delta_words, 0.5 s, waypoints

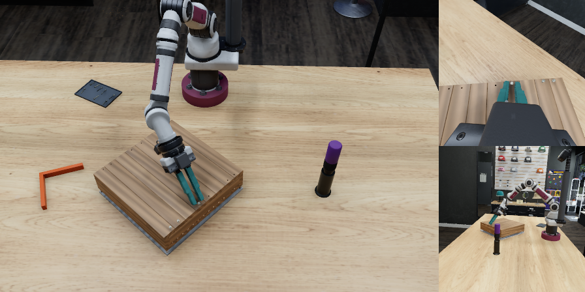R -73 971 690, 39 76 -51, -80 0 -60, 12. Camera 1080, -1 74 67, 100 1 0

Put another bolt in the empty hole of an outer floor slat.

R left 27 up 41 away 42 tipaway 6 cw 15 tipright 7
